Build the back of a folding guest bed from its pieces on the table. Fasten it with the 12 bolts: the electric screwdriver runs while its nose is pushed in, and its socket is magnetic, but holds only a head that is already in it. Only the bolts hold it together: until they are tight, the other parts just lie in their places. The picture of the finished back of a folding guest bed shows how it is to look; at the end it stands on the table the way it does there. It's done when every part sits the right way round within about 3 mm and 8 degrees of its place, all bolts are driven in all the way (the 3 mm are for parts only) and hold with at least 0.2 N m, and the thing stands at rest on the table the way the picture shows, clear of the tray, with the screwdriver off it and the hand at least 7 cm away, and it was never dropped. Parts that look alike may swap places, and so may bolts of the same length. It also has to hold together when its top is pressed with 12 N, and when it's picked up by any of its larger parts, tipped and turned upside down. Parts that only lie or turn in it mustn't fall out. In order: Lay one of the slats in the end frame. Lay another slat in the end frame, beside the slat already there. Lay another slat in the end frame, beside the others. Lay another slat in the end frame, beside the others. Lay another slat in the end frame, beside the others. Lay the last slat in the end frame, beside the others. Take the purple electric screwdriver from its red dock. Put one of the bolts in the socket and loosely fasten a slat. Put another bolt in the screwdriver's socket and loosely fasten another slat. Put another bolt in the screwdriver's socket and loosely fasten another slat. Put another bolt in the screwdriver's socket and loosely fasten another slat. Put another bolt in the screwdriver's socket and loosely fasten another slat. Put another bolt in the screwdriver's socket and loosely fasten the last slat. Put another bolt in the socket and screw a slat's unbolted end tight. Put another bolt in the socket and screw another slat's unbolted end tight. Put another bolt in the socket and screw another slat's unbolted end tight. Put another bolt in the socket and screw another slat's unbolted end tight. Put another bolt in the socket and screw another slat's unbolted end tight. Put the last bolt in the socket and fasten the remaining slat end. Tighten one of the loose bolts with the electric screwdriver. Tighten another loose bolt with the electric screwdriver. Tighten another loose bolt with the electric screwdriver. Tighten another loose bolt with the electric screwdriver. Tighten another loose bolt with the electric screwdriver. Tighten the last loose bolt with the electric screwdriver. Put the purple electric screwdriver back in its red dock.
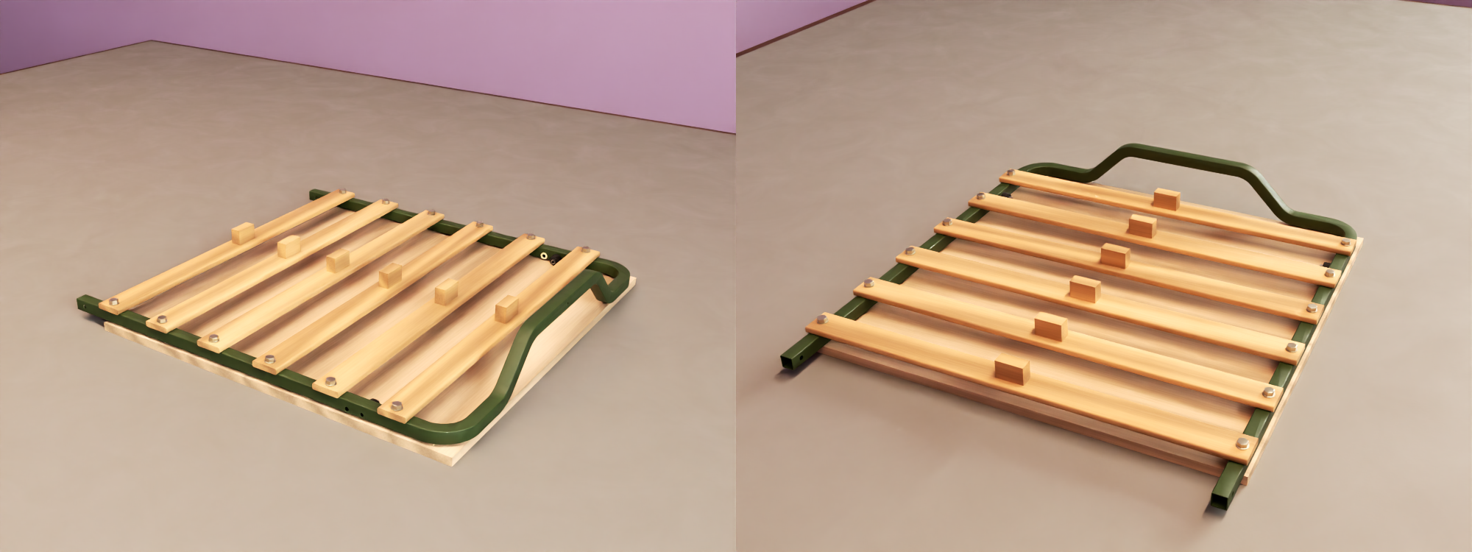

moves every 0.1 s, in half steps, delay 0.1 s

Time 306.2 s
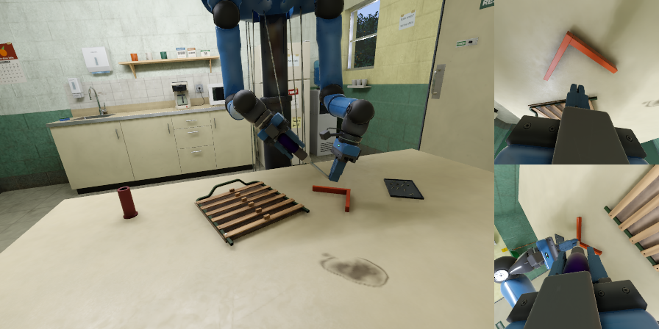C519 R536556429568570479429570508040e486522521 L565584431468595500498499400002e590521510

R503498500473474502500
R503498500473472502500
R501496502473472502500
R501496502472474500500
R501496502472474500500
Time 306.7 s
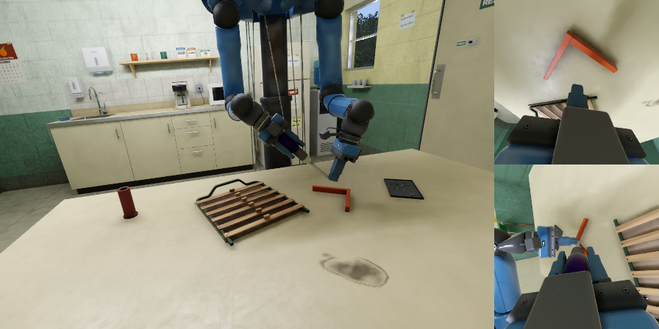C519 R537555429573566480432567471040e485522521 L565583431468595500498499400000e590521510

R501496502474472500500
R501496502474474500500
R501496502473474502500
R501496502474476500500
R498498501494492499500
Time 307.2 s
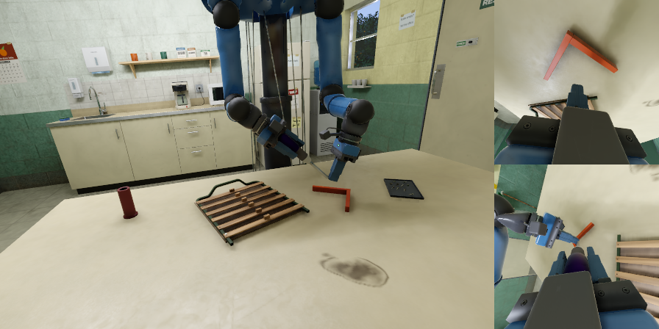C519 R537555430577561483443555439040e485522520 L565584431468595500498499400000e590521510

R498500501514514499500
R500500500520520499500
R500498500517516499500
R500498500510510500500
L498498501
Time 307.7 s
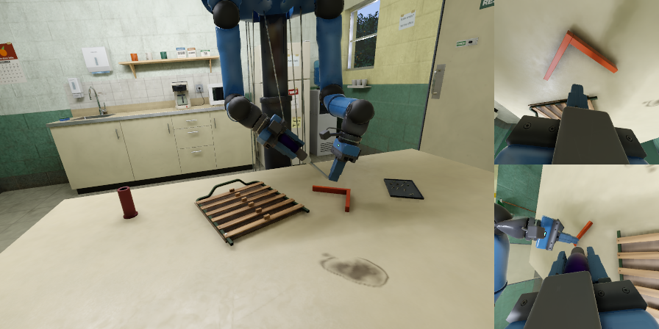C519 R537555430576563482438561450040e485522520 L565584431468595500498499400000e590521510

hold
hold
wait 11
L500500500500500500515
L500500500500500500509
hold
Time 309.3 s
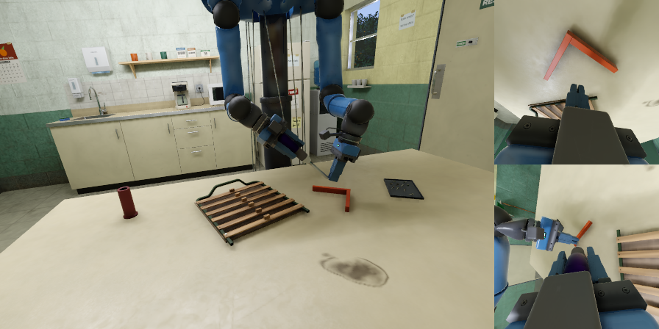C519 R537555429576563481437561451040e485522520 L565584431468595500498499400002e590521510

hold
L506502501498502501500
L517512502498506501500
R492494499 L527514501497514500500
R475486495501502504500 L531506500496526498500
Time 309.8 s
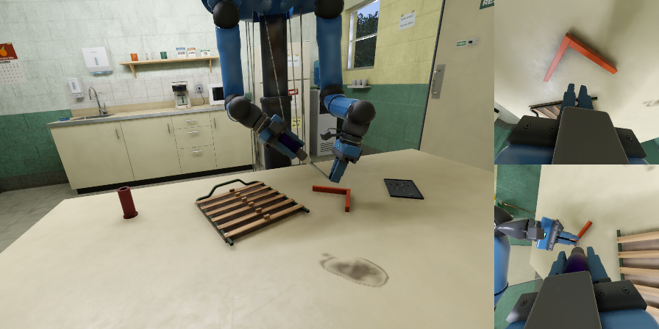C519 R537555429576563481437561451040e485522520 L567585431468595500496499400011e590521510

R453486481503506510500 L533500502495534497500
R431494464505508519500 L533498502493536498500
R417500452506512526500 L531496503493536498500
R411504449507514531500 L531496500493536495500
R413506448507514533500 L531496500492536496500
